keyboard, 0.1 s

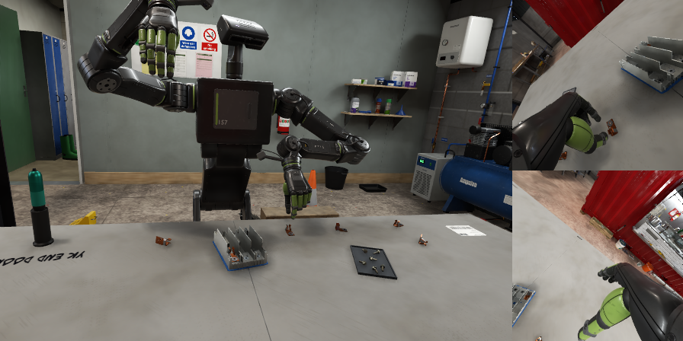R -193 -28 697, 0 100 0, 22 0 -98, 96, tips 15 -12 123, 21 106 124, 4 106 125, -13 107 122, -28 104 102. L 134 373 919, 0 100 1, -27 -1 96, 12, tips 15 -28 125, 15 -66 126, 6 -44 74, -10 -40 66, -21 -39 60. Base. Camera 441, 2 25 97, 100 -6 0

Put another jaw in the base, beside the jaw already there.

L> f6
